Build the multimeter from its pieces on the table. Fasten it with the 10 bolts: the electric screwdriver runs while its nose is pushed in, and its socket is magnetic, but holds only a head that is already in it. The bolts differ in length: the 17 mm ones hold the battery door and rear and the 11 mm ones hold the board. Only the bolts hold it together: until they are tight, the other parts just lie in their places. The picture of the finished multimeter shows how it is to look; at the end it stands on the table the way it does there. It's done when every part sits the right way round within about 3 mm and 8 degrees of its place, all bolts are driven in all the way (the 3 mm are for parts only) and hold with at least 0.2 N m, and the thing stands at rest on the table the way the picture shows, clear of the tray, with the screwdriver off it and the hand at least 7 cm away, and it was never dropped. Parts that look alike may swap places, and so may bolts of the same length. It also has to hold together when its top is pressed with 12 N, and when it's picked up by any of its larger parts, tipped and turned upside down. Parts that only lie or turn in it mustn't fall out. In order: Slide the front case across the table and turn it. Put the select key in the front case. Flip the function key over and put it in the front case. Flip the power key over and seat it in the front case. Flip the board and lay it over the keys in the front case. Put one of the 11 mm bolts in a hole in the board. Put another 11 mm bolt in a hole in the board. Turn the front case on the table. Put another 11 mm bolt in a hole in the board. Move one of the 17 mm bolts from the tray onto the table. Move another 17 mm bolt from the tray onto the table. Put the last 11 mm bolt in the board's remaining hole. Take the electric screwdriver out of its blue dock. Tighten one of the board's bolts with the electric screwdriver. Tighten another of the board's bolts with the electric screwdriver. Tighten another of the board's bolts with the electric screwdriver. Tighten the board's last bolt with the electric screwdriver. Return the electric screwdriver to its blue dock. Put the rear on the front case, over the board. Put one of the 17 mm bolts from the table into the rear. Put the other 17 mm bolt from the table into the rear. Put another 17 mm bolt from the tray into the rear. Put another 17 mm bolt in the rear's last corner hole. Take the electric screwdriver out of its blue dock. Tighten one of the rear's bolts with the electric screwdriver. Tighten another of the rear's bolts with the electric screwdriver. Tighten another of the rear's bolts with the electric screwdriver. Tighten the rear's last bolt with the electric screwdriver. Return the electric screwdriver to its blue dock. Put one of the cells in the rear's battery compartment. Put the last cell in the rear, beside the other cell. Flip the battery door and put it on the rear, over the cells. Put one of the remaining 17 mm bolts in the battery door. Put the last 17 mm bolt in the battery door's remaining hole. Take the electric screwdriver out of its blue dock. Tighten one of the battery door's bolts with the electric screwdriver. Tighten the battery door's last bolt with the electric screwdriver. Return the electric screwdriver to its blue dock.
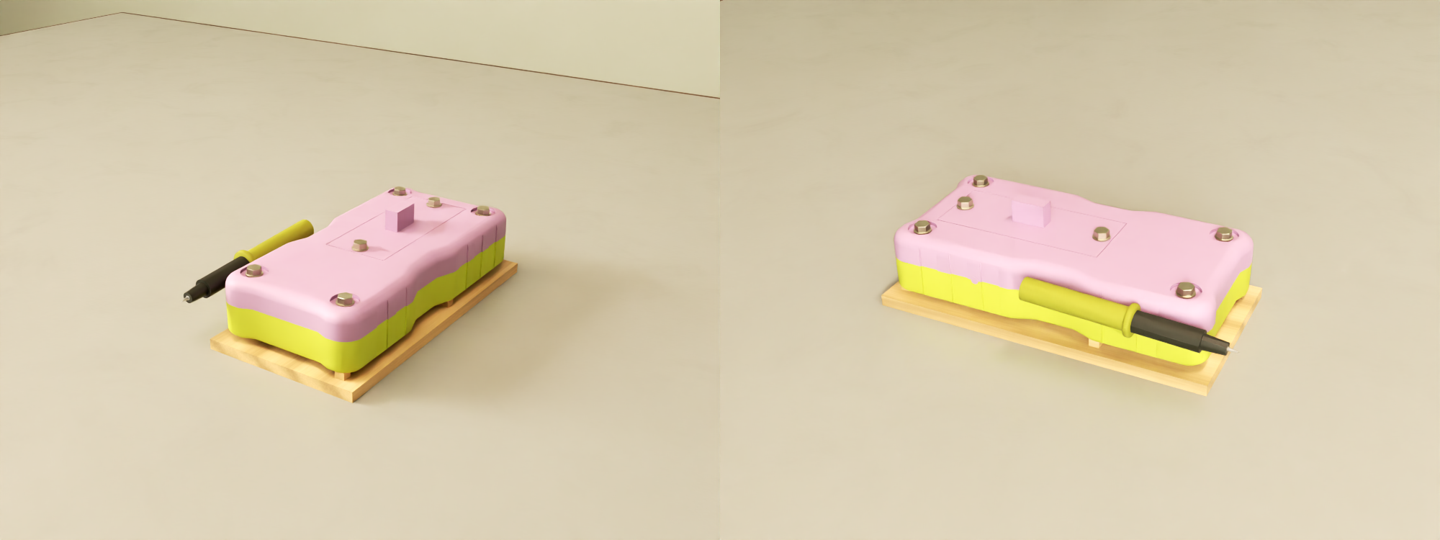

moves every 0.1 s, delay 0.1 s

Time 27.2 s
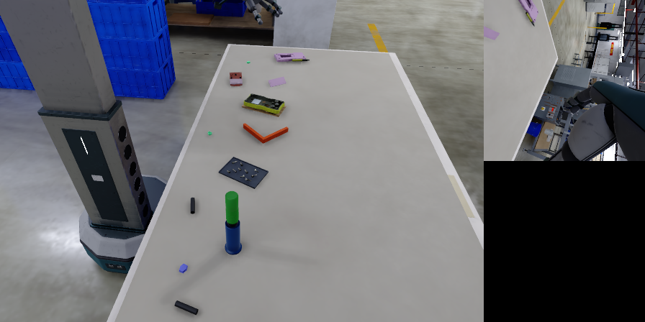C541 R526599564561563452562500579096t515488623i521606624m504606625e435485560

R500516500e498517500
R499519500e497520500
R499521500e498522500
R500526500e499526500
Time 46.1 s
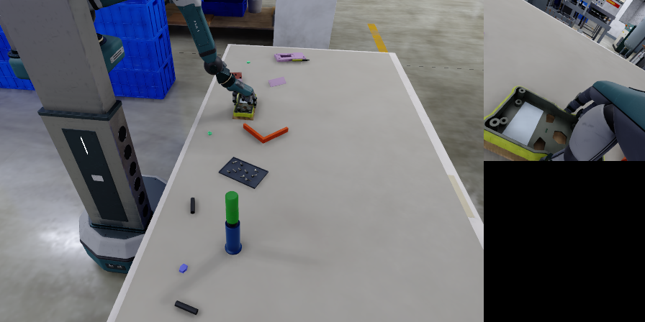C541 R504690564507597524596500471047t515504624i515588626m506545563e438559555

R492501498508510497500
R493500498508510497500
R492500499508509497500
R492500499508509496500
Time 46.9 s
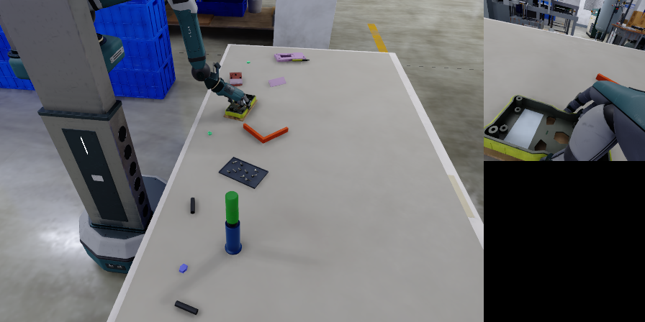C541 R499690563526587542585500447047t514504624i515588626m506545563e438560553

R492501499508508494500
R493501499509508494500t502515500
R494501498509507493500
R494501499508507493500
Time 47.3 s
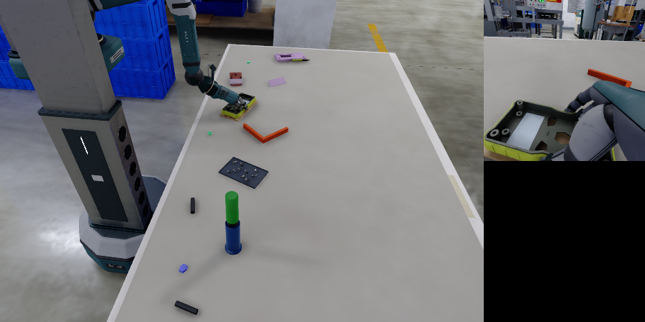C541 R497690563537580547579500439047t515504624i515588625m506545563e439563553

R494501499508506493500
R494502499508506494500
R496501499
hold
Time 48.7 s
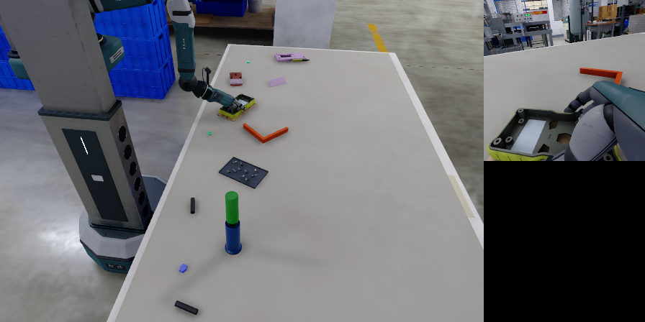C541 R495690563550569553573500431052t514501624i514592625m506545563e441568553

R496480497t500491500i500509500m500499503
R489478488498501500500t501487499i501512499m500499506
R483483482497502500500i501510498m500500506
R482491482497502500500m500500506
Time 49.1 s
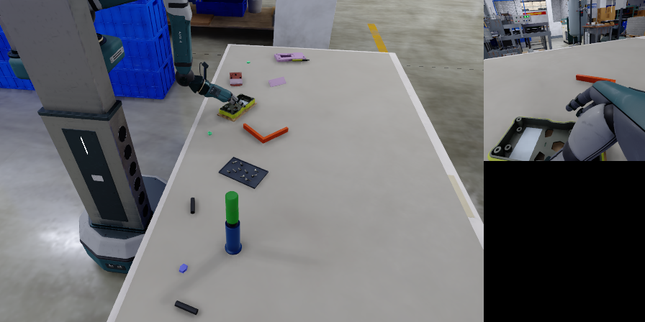C541 R491683559550570551572499431068t514490624i515602625m506544567e439561551

R486497486498502500500m500500505
Rm500499504
R498500498
Rm500500502
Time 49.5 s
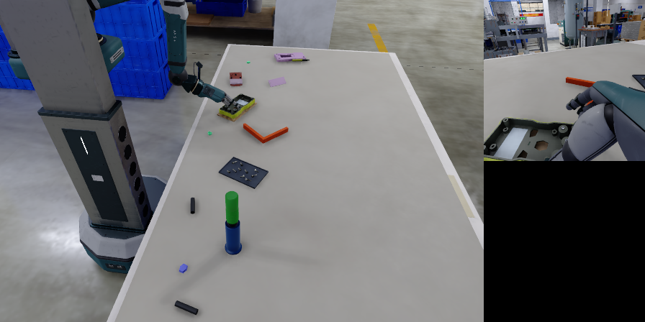C541 R487681555551571548571497429070t515488623i515604624m506543573e438559548

Rm500500501
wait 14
R500499496498500501500
R501498487495499503500
R501497477491499506500
R501496470489498509500
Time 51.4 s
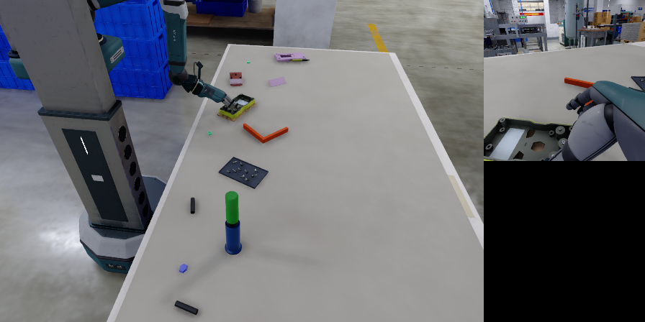C541 R487681552550573546571496430070t515488623i515604624m506543574e437557546

R501494465487497510500
R501494462487496511500
R501494460488496512500
R501494460489495512500
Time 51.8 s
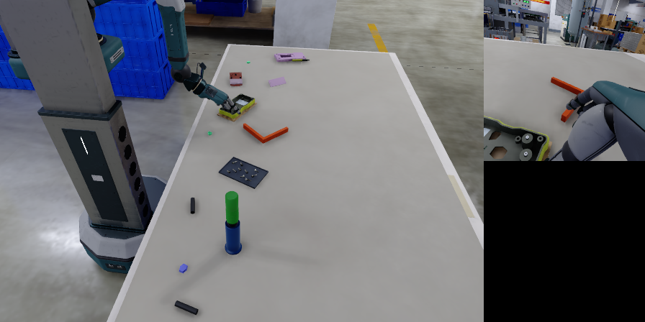C541 R487680541539585536574494433070t515488623i515604624m506543574e433550539

R501494461489495511500
R501495463490494511500
R501496469493495509500
R500497482496498505500
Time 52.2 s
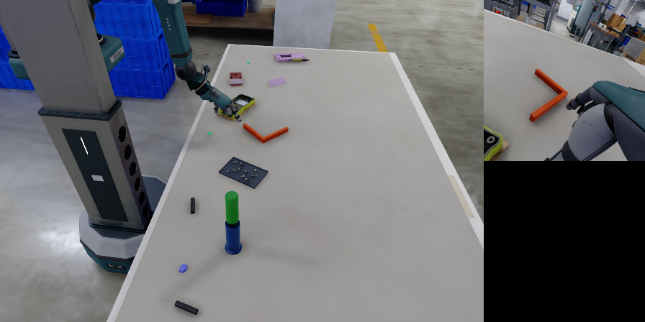C541 R486678523520595523580497440070t515488623i515604624m506543574e428544532

hold
hold
R500500499500500500500
hold
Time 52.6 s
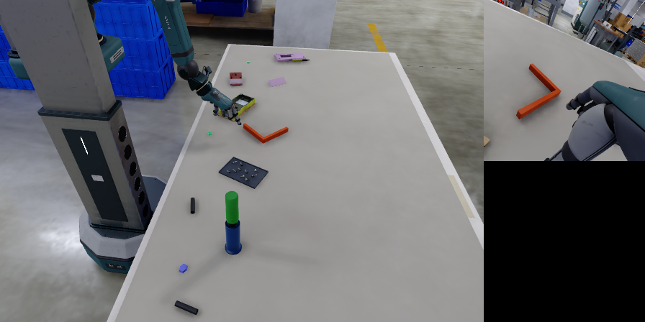C541 R486677518516597520581499441070t515488623i515604624m506543574e427543530

B507500500
B521500501
R500500503 B537500502
R501500505 B550500503
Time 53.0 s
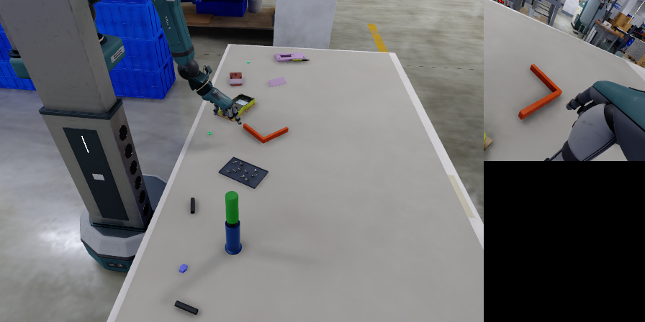C541 R487677521516597520581499441070t515488623i515604624m506543574e427543533

B557500503
B559500503
R500500500 B555500503
B547500502
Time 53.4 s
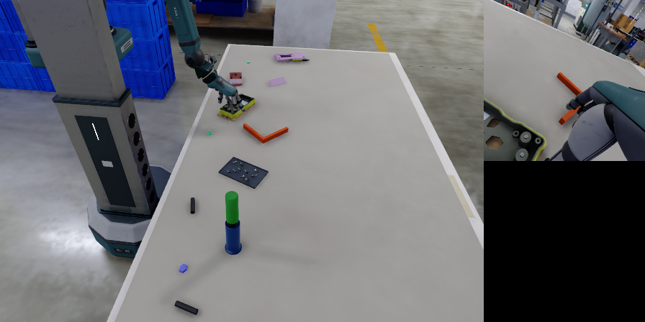C541 R490677542515597520582499442070t515488623i515604624m506543574e431543556

B534500502
R499500498 B518500501
R499500498
R499500497
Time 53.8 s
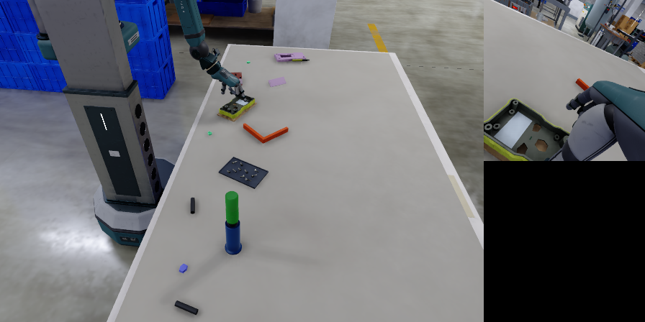C541 R493677561515597520582499443070t515488623i515604624m506543574e433544571

hold
hold
hold
hold
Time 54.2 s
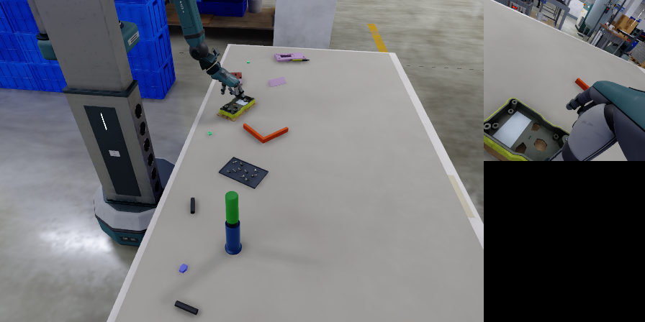C541 R492677560515597520582499442070t515488623i515604624m506543574e433544571

hold
hold
hold
hold
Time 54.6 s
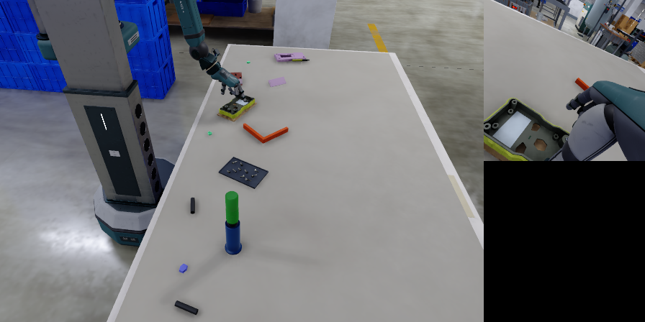C541 R492677560515597520582499442070t515488623i515604624m506543574e433544571

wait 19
R502508504501500500500
R505518508502500499500
R506523509
R504523507502500500500
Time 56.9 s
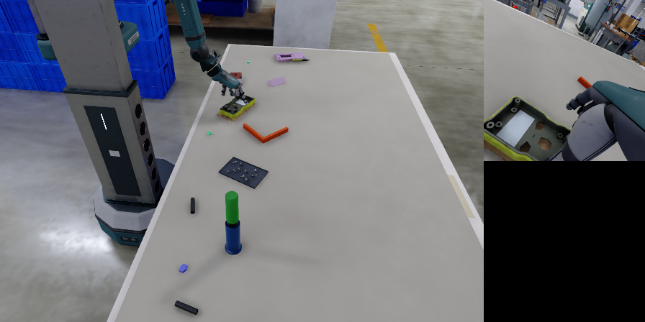C541 R493681561516596521582499442070t515488623i515604624m506543574e435547571

R502520504
R501517502
R500511500500500499500
hold
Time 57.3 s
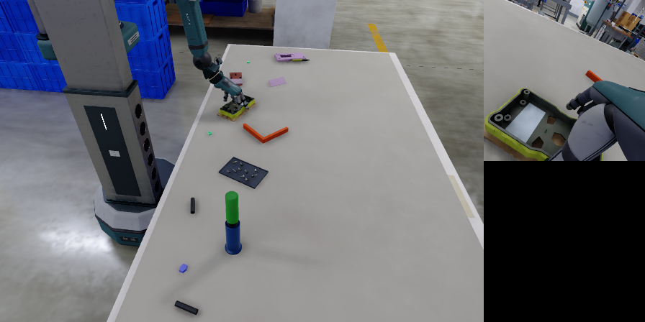C541 R495688563516596523582500442070t515488623i515604624m506543574e439554571

hold
Rt500503501i500496501
Rt500511501i500487501
hold
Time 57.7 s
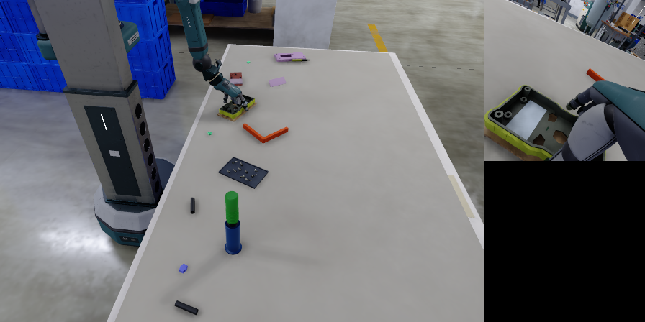C541 R495690563516596522581500442069t515489623i515602625m506543574e440555571

Rt500512500i500492499
Rt500511500i500500499
R500500501t500512500i500504500
Rt500502500i500497500
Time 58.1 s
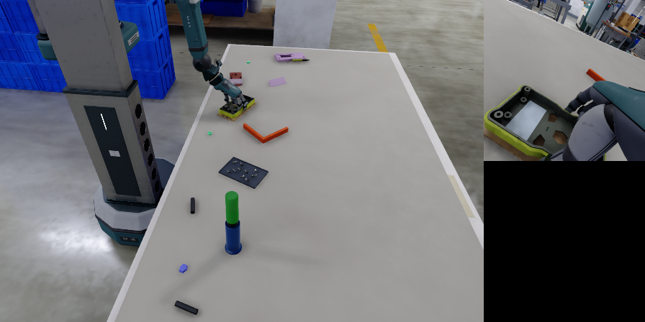C541 R495690563516596522581500442049t515503624i515591625m506543574e440555571

Rt501505500i501487500m500500498
Rt501510500i501480500m500500497
Rt501515500i501481500m500500497
Rt501518500i501481500m500500497
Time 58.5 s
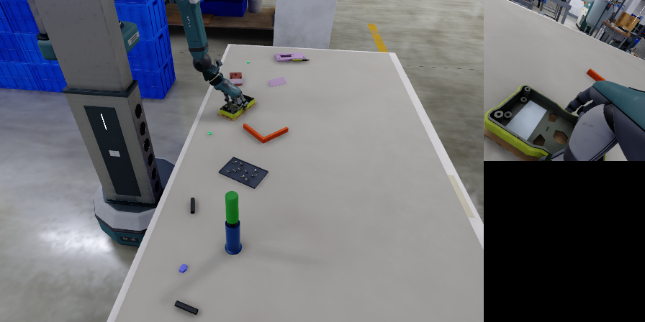C541 R495690563516596522581500442047t515504624i515589625m506544572e440555571

Rm500500497
Rm500500497
Ri501482499m500500497
Rm500500497
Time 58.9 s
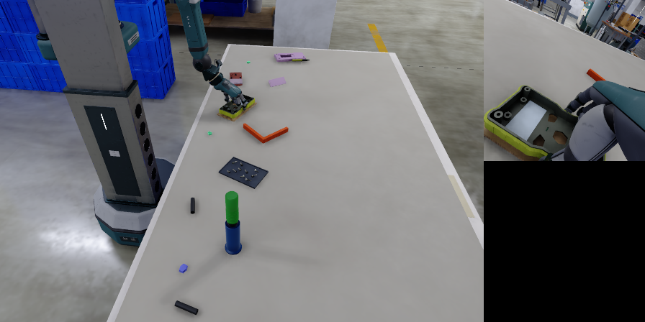C541 R495690563516596522581500442047t515504624i515589626m506544568e440555571

Rm500500497
Rm500500497
hold
Rm500501498
hold
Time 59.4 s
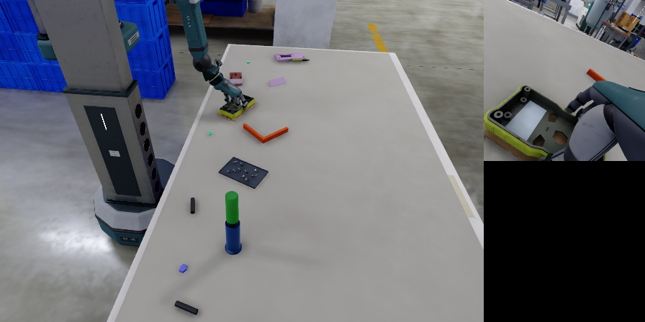C541 R495690563516596522582500442047t515504624i515589625m506544564e440555571

R500500500501501500500m500501499
R499500499503504498500
R498499499504507496500t501518499
R498499499506508495500
R498499499506509495500
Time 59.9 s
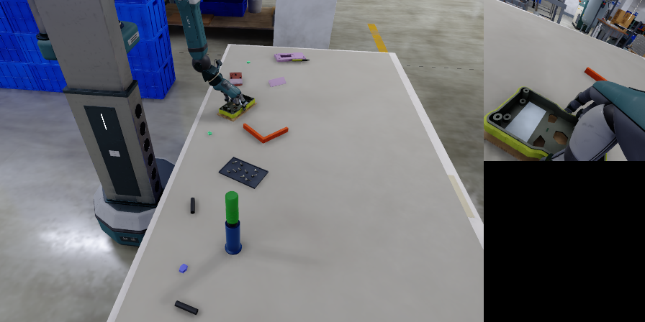C541 R495690563519595524579500439048t514504624i515588625m506545563e440556571

R498500499506509494500
R498500500506509493500
R498500500507509493500
R498500500507508493500
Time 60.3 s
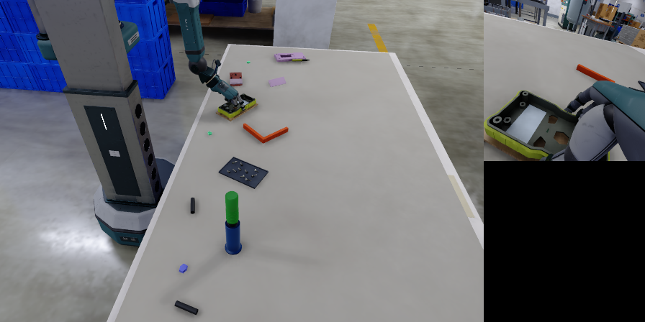C541 R494690563531590530570499429048t514504624i515588625m506545563e440557570

R498500500506508493500
R498500500506508493500
R498501500506507492500
R497501500506507491500t503518499
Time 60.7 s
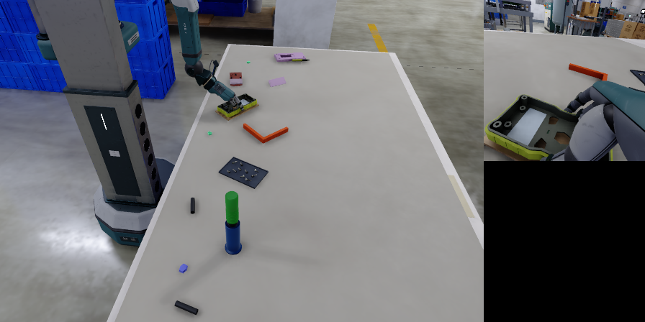C541 R494690563542584533562500422048t514504624i515588625m506545563e441560570

R497501500506507491500
R498501500506506491500t503518500
R498502500506506492500
R498501500505505493500
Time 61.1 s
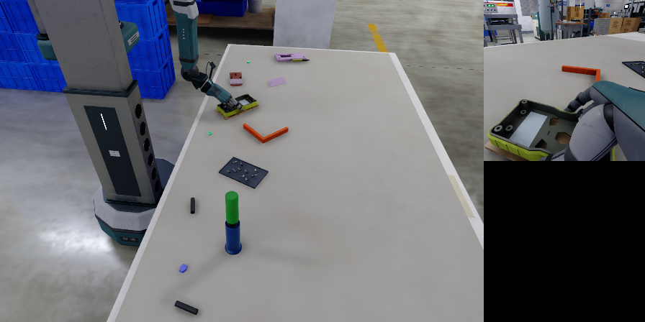C541 R494690564557574535553500415048t515504624i515588625m506545563e443565569

R499501500503503495500
hold
hold
R499500500
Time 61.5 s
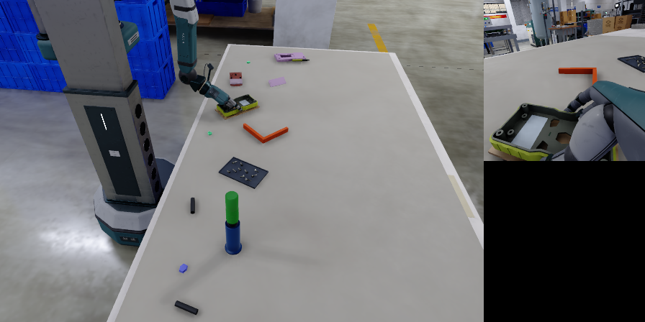C541 R494690564563569536550500413048t514504624i515588625m506545563e443568569

hold
Rt501509500i500491500
Rt499500500i500499500
Rt500498500i500502500
Rt500496500i500504500
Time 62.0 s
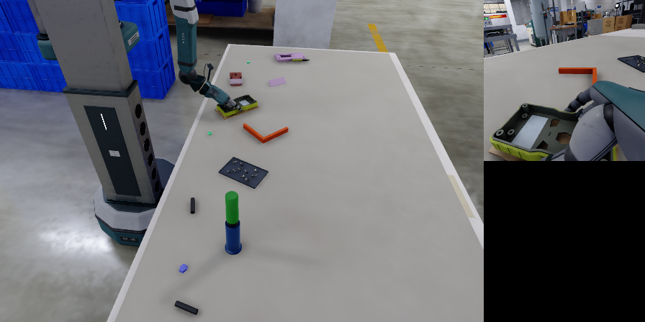C541 R494690564563569536550500413048t514504624i514589625m506545563e443568569

Rt501492500i500509500m500500502
Ri501507500m500497505
Rt501497500m500500507
Rt501500500m500500507
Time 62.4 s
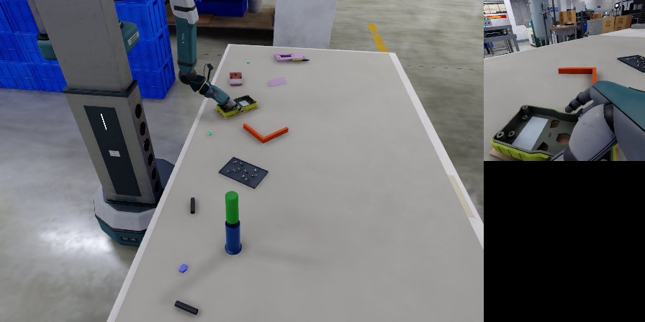C541 R493690564563569536550500413059t514497624i514597625m506545564e443568569

Rm500502509
Rm500501507
R501495500t500495499i500505499m500501508
R501485500
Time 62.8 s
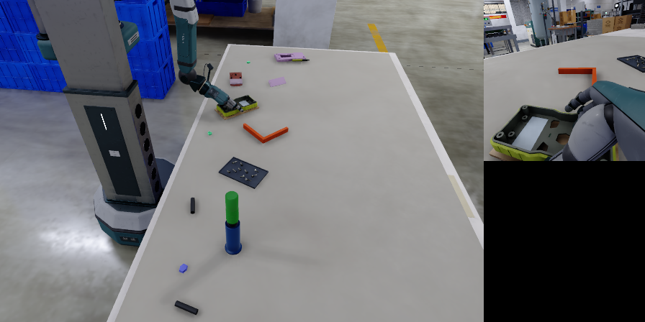C541 R493690564563568536549500413061t515495624i515598625m506544575e443568569

R494479497499500500500t500493499i500506499m500499500
R483479491498501501500m500499496
R476485487497502501500m500499495
R477491487497502501500
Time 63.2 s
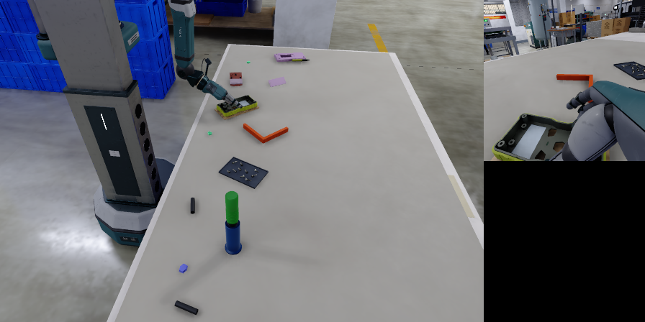C541 R490683562563570534549499413072t515488623i515605624m506544577e441561568

R484497491498502501500
R493499496
hold
hold
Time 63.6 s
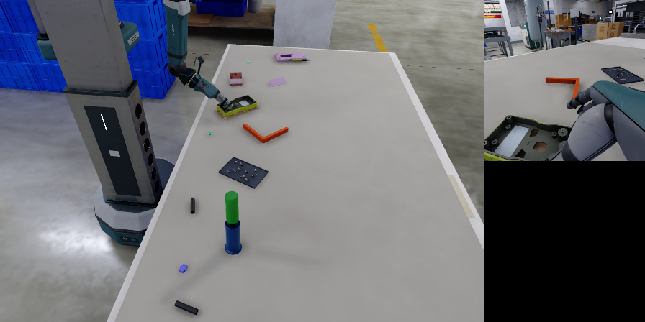C541 R483681558563571531546497412072t515487623i515605624m506543574e439558564

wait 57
Rt500504501i500497501
R498500500497498503500t500512502i500489502
R497499499493495506500t500514501i500489501
R496499498490492508500t500512498i500487496
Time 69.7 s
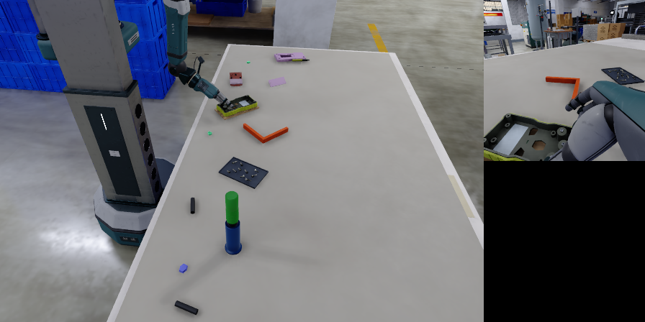C541 R483681558562572530547496412064t515493624i515601625m506543574e439558564

R496499498489490510500t500510493i500489491
R496499498488489511500t501511486i501487483
R495499498488489511500t501510485i501489487
R495498498489489511500t501511489i501490492
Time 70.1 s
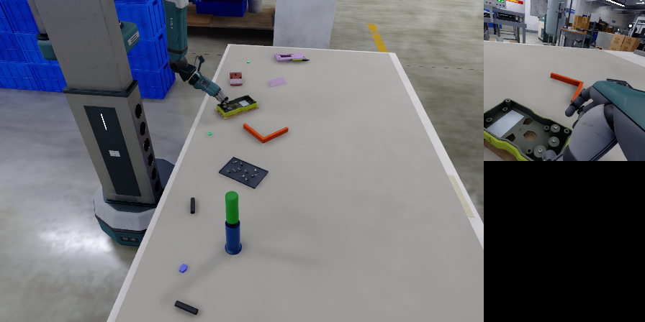C541 R481681557545586524561490422035t516512614i516579612m506543574e436553564

R496498498490488511500t501512495i501490498
R496499499490488511500t501510498i501494499
R496499499490487511500t500503499i500496500
R495499498490487511500i500498500
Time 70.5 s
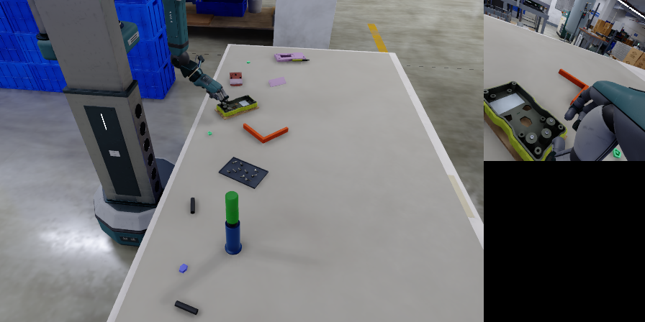C541 R478681556528595517575490435017t517524607i517569607m506543574e434548565

R496499498490487510500
R495499499491487510500t500502500
R495499499491486510500t500501499i500497499m500500499
R496499499492486510500t501505499i501494498m500500497
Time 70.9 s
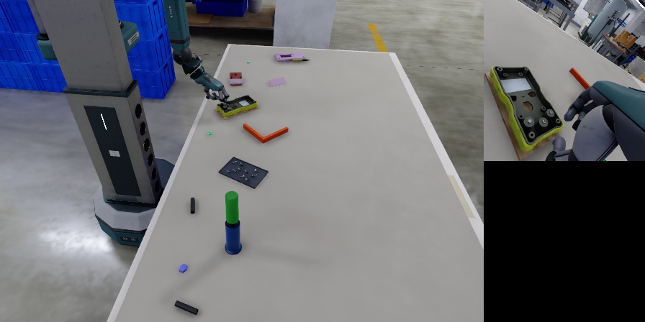C541 R475681555511599507587494451016t517524606i517568608m506543574e432544566

R496500498493488509500t501507498i501492497m500500497
R497500499495492506500t501501501i500503501m500500501
Rt500498501i499505502
hold
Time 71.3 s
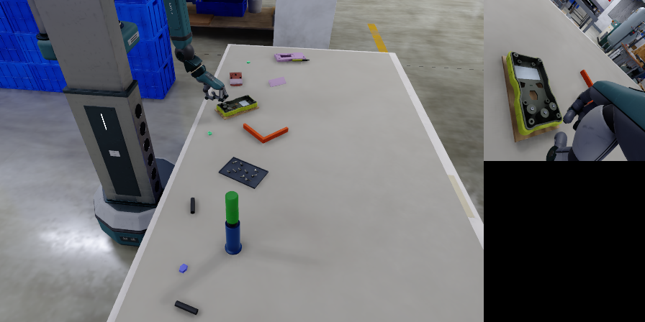C541 R473681554500600499594500465010t518529606i518564607m506543573e430542566

R501500500500500500500
hold
R500500500 B497500500
B486500499
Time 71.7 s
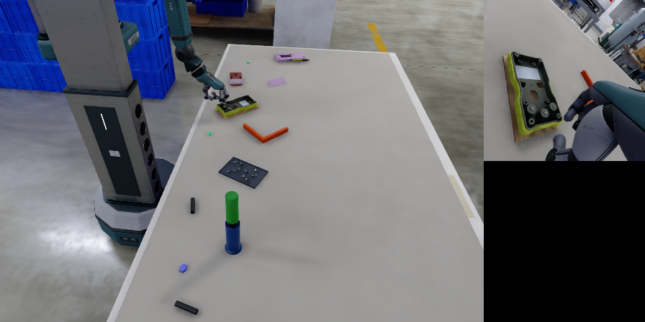C541 R474681554500600499594500466014t517526606i517567608m506543574e430542566

B471500498
R499500496 B456500498
B447500497
R500500499 B443500497
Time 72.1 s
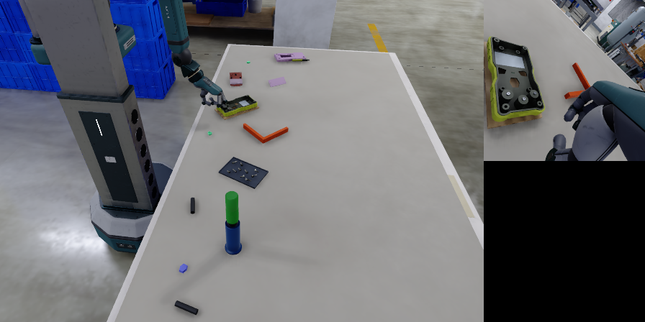C541 R471681540500600499594500465014t517526606i517567608m506543574e429542556

B445500497
B452500497
B464500498
B480500499
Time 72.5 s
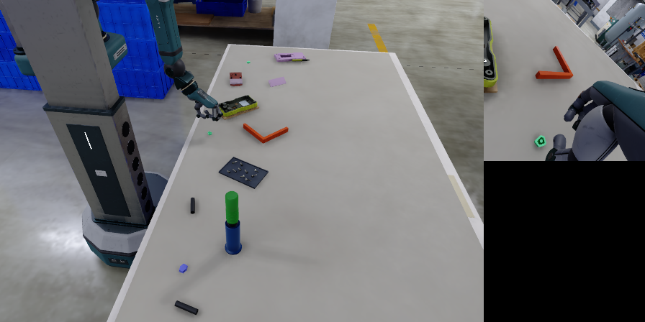C541 R468681517500600499593500464014t517526606i517567608m506543574e425542533

R500499502
R500499503
R500500502
hold
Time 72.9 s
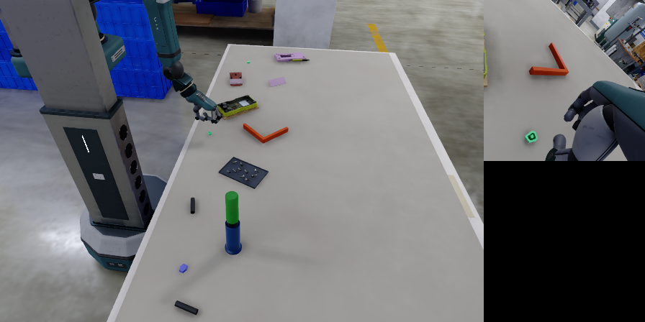C541 R468681515500600499593500464014t517526606i517567608m506543574e424541528

hold
hold
hold
hold
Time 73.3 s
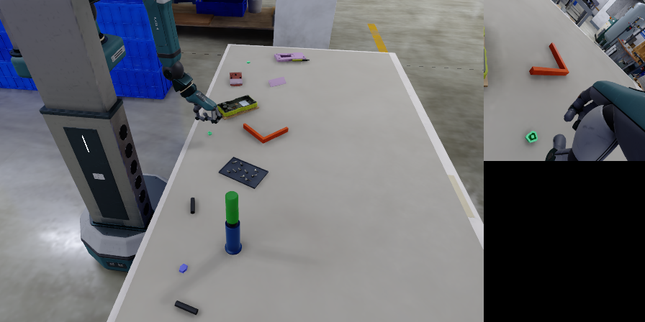C541 R468681515500600499593500464014t517526606i517567608m506543574e424542528

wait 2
R500501501
R498506503
R497511505500499500500
R498508504
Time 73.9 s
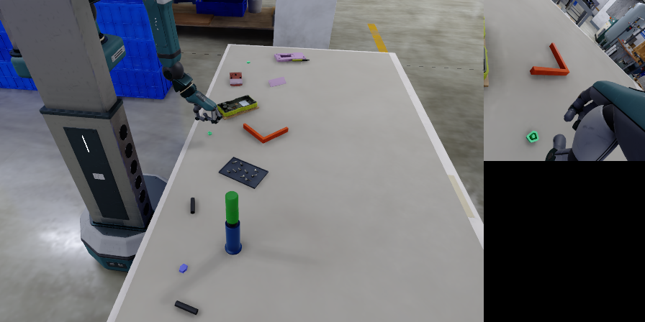C541 R467682515500600499593500464014t517526606i517567608m506543574e425542528

hold
R500500500
hold
hold
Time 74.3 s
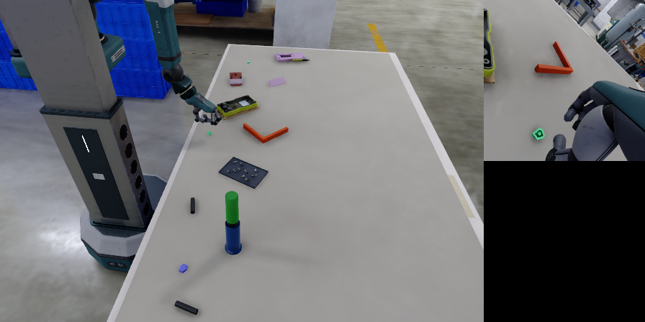C541 R467684516500600499594500465014t517526606i517567608m506543574e426544528

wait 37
R500496503500499500500
R501487509500498500500
R503483520500495500500
R506488535499490500500
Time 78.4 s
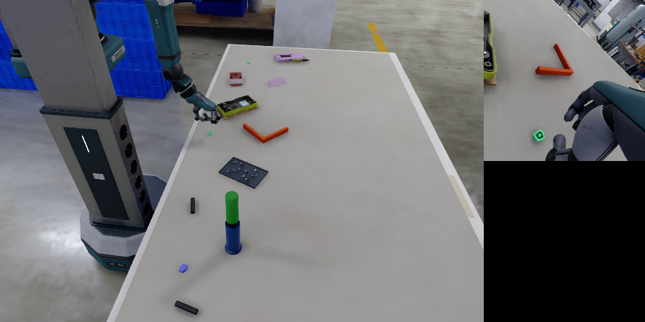C541 R467682518500600499594500466014t517526606i517567608m506543574e425542529

R508496547499487500500
R509500553500486500500
R509501554500486500500
R509500555500486500500
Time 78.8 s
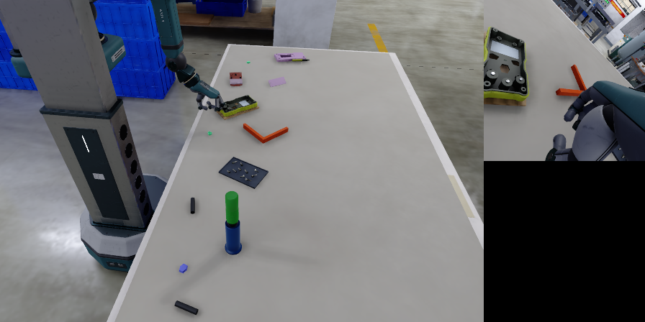C541 R470679534500600498598500482014t517526606i517567608m506543574e426539540

R509500555500486500500
R509500555500486500500
R509500555500486500500
R509499555500486500500
